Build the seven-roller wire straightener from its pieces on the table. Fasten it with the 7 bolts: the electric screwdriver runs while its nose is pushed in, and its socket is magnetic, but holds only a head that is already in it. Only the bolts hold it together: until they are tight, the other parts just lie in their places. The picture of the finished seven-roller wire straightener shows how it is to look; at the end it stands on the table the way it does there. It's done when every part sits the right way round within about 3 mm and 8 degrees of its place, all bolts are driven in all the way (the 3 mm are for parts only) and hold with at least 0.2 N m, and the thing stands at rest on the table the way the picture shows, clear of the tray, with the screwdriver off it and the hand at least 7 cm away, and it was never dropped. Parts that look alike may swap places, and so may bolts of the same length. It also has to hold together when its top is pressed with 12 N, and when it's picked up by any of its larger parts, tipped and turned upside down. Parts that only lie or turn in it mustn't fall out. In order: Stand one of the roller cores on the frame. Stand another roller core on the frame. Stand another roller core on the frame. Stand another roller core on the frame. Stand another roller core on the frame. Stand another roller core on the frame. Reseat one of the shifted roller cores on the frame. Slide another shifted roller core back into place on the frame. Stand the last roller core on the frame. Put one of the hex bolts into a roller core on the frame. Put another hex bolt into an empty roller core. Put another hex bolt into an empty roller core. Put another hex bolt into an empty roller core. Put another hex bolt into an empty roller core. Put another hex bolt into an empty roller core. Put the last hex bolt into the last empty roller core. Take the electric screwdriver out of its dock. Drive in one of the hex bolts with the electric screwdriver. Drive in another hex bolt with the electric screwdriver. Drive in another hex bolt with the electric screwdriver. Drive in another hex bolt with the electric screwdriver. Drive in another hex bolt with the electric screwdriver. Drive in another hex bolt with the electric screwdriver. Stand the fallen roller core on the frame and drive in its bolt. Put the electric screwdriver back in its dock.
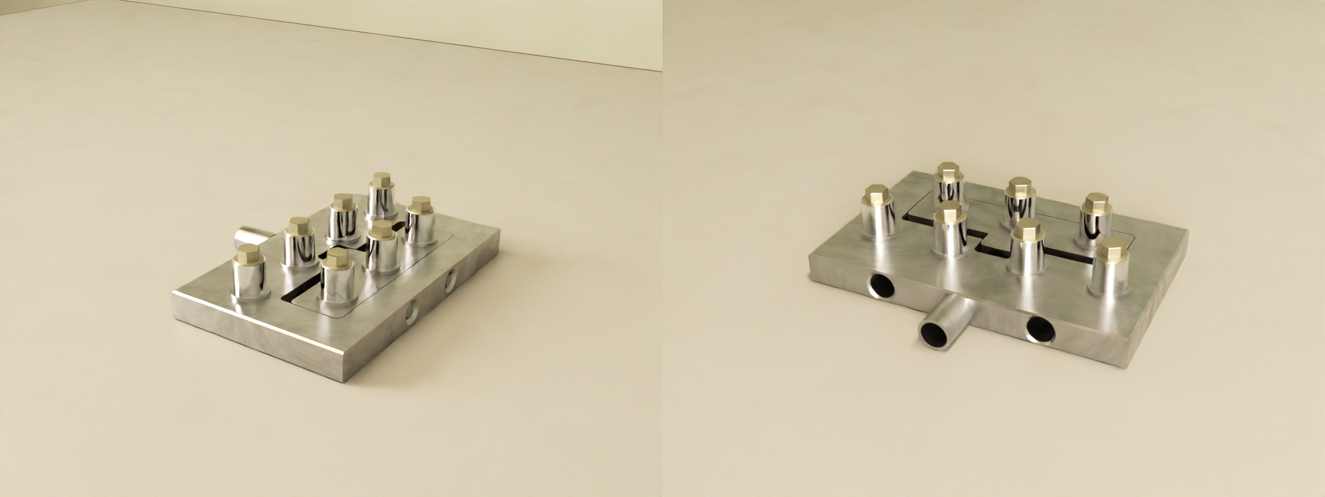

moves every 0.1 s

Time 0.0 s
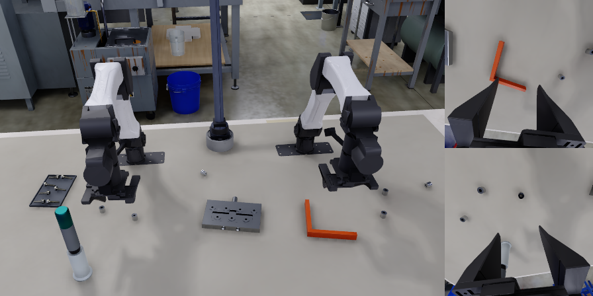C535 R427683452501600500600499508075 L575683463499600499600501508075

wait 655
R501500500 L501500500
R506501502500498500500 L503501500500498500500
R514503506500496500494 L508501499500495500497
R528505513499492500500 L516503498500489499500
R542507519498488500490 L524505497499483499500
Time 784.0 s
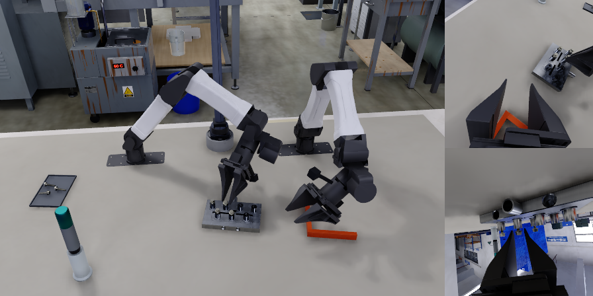C535 R496701467454552428588514455020 L541691443429565473464500593045

R500490499
R499484498
R495479497501502500500
R489477493502503501500
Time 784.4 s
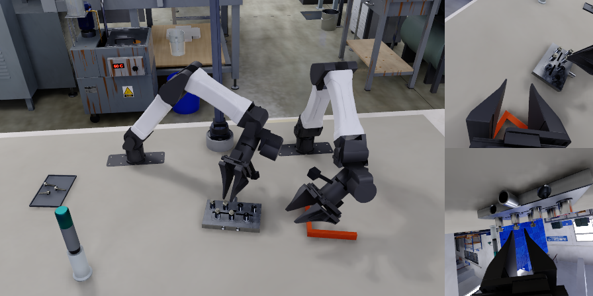C535 R496698466454553428588513454020 L541691443429565473464500593045

R476480486506507502500
R462485479511511503500
R449489474516515502500
R441492472519517501500
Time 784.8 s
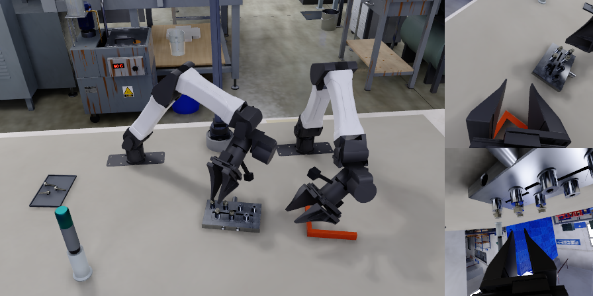C535 R486693458445557438581517444020 L541691443429565473464500593045

R436494474521518499500
R433495476521518497500
R432495481521517494500
R432495485520517492500
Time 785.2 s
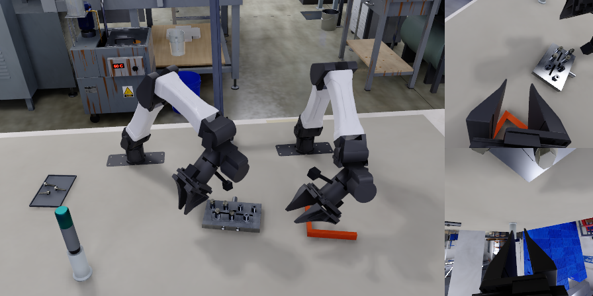C535 R464691448436567461568525431020 L541691443429565473464500593045

R432495489519516490500
R433496492518515489500
R433496496517515487500
R433496499516514485500
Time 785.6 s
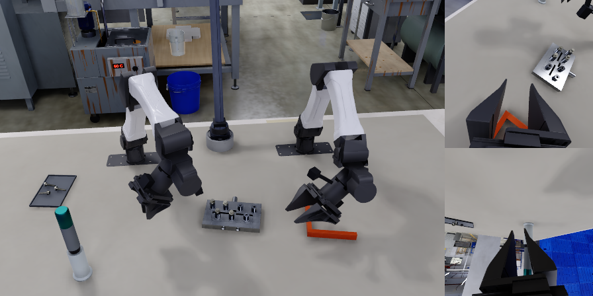C535 R442689444438577484556529423020 L541691443429565473464500593045

R433497504515514484500
R434496508513514483500
R436496512511513482500
R438495516509513481506
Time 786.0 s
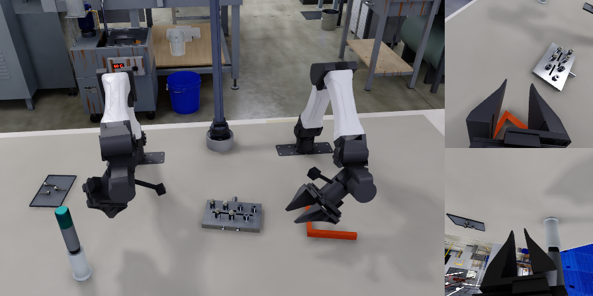C535 R422688445447584502546531417020 L541691443429565473464500593045

R439494520508512480500
R440493523506512479500
R442493526504512478500
R443493530502512478496
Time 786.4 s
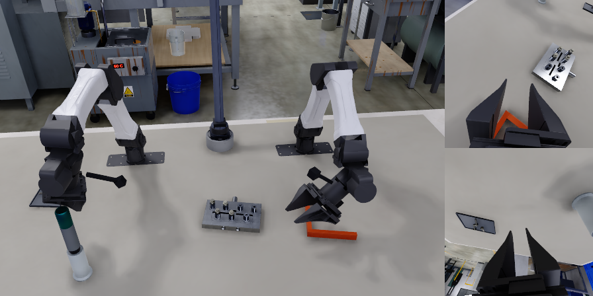C535 R398686453466593516534528410026 L541691443429565473464500593045

R446493534500511478500
R448493538498511478500
R451493542495511479500
R453493545493511479500
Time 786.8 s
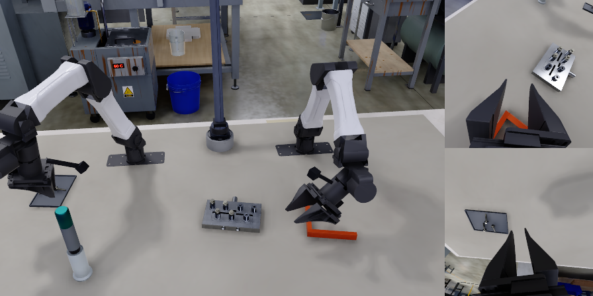C535 R379685465486597518522521405022 L541691443429565473464500593045

R457492548491511480500
R460491550489511481500
R465491553486511482500
R469491555485511484500
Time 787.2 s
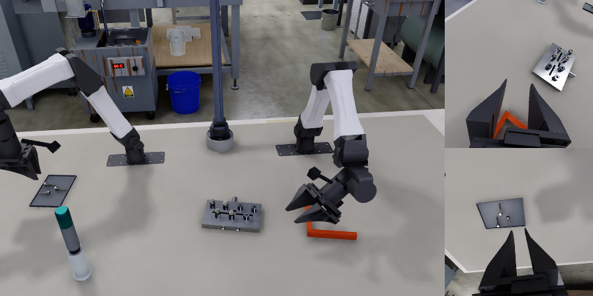C535 R365683481503600509508509401022 L541691443429565473464500593045

R474492554483511485500
R479496550484509487500
R486504538487506487500
R494513525491503487500
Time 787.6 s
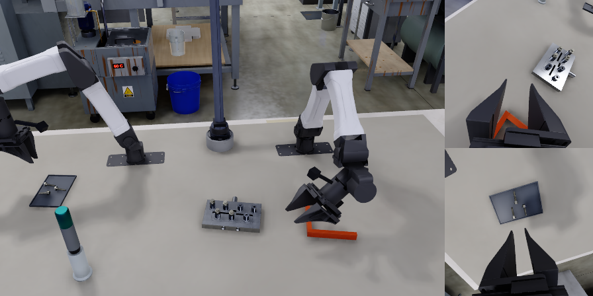C535 R357682497515599495494496400022 L541691443429565473464500593045

R500523512495500487500
R503529504498499487500
R503533499501499487500
R501534498502499488500
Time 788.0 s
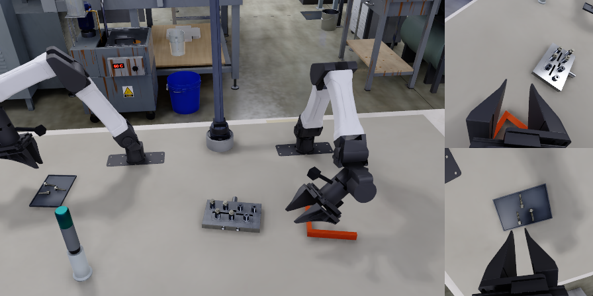C535 R357690500527596494493496400022 L541691443429565473464500593045

R500535498502500489500
R501532498502500491500
R500527498501500493500
R500520498501499495500
